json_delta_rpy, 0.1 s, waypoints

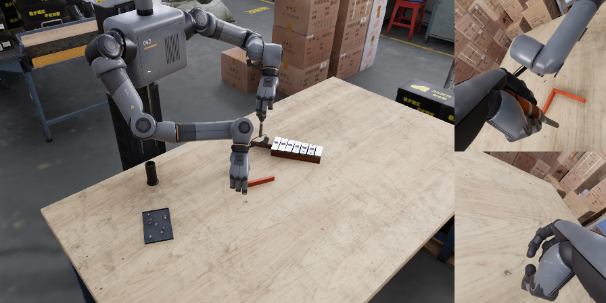R 605 -87 67, 2 -2 -100, 54 -84 3, 3, tips 17 33 108, 25 60 109, 6 44 75, -13 40 66. L 503 151 244, 0 0 -100, -50 87 0, 21, tips 16 -27 123, 25 -65 124, 6 -65 125, -14 -43 56. Base. Camera 1245 -892 991, -53 60 -59, 75 66 -1

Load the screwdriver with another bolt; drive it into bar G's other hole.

{"right": {"position": {"x": -1.9, "y": 0.9, "z": -29.2}, "rotation": {"roll": -0.2, "pitch": -0.3, "yaw": -0.8}, "thumb": {"thumb_x": 0.0, "thumb_y": 0.1, "thumb_z": -0.1}, "index": {"index_x": -0.3, "index_y": 0.1, "index_z": 0.0}, "middle": {"middle_x": 0.0, "middle_y": 0.0, "middle_z": 0.1}, "ring": {"ring_x": -0.2, "ring_y": 0.3, "ring_z": -0.5}}, "left": {"position": {"x": -0.4, "y": -0.5, "z": 0.9}, "rotation": {"roll": 0.1, "pitch": 0.1, "yaw": 0.1}, "grip": 0.07, "thumb": {"thumb_x": 4.3, "thumb_y": -30.7, "thumb_z": -11.7}, "index": {"index_x": 0.0, "index_y": 14.2, "index_z": -4.4}, "middle": {"middle_x": 0.0, "middle_y": 16.9, "middle_z": -7.9}, "ring": {"ring_x": 0.1, "ring_y": 0.3, "ring_z": 0.3}}}
